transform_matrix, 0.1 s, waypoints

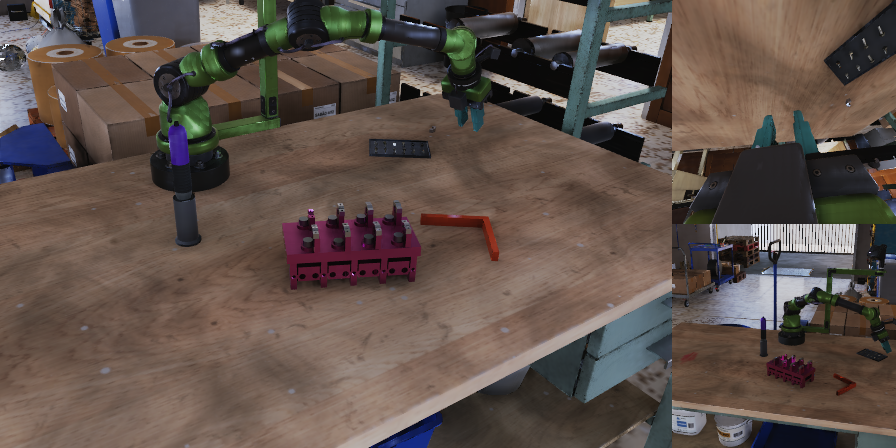R 286 553 118, -18 44 -88, -95 -30 4, 28. Camera 1270 -463 631, -72 49 -49, 55 84 2
matrix: 0.245 -0.954 -0.175 0.286 -0.849 -0.298 0.437 0.553 -0.469 0.042 -0.882 0.118; gripper: 0.028

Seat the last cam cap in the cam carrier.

matrix: 0.317 -0.929 -0.191 0.223 -0.848 -0.368 0.382 0.593 -0.425 0.041 -0.904 0.105
